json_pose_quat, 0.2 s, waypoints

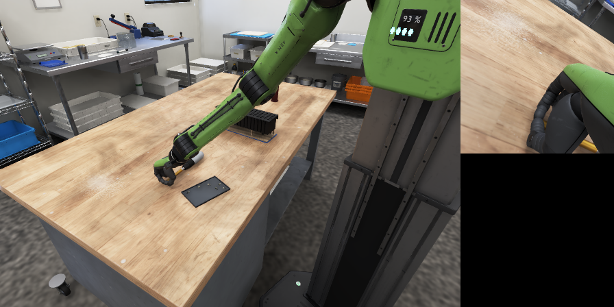R 294 -595 0, 8 -1 -100, 24 -97 3, 0, tips 18 38 106, 19 51 107, 7 45 64, -10 42 57. Base. Camera 572 131 606, -53 -65 -54, -77 63 0
{"arm": {"position": [0.294, -0.595, 0.000], "rotation": [0.008, 0.992, 0.124, 0.039], "gripper": 0.000, "thumb": [0.018, 0.038, 0.106], "index": [0.019, 0.051, 0.107], "middle": [0.007, 0.045, 0.064], "ring": [-0.010, 0.042, 0.057]}, "base": [0.000, 0.000, 0.000]}

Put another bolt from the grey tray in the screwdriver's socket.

{"arm": {"position": [0.292, -0.593, -0.001], "rotation": [0.007, 0.992, 0.124, 0.028], "thumb": [0.018, 0.040, 0.106], "index": [0.020, 0.048, 0.105], "middle": [0.007, 0.045, 0.065]}}
